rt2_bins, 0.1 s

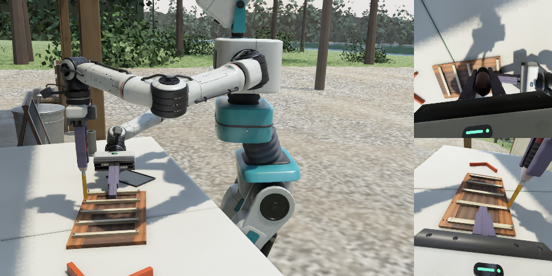R 454 269 783, -12 88 -46, 99 13 0, 0. L 523 308 903, -2 0 -100, 14 -99 0, 30. Base. Camera 201 1351 1257, -3 -97 -26, -100 2 2

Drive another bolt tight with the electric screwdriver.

0 128 128 128 128 128 128 255 128 129 128 128 128 128 254 128 128 128
